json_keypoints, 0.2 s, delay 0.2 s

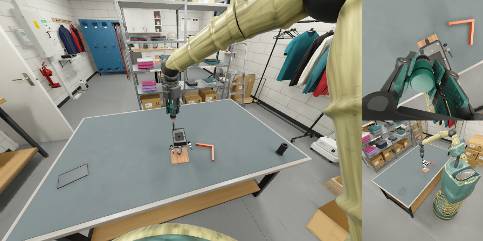R 694 176 352, 1 0 -100, -40 -92 -1, 32. Base. Head 11 36. Camera 135 17 708, 79 16 -59, 20 -98 0
{"arm": {"points": [692.5, 175.9, 471.7, 704.3, 200.1, 351.8, 683.5, 152.2, 351.5]}, "base": [0.0, 0.0, 0.000], "head": [0.197, 0.635]}

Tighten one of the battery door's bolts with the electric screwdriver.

{"arm": {"points": [693.0, 175.7, 469.5, 700.0, 189.7, 349.6, 688.1, 162.3, 349.4]}}
